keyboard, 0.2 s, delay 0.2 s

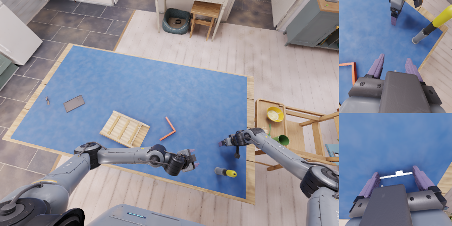R 408 919 123, 0 100 0, 100 0 5, 92. L 134 736 26, 56 82 16, 27 0 -96, 60. Base. Camera 932, 0 93 36, 100 0 0

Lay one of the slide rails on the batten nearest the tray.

R> r2 x18 L> a2 w1 e1 x3
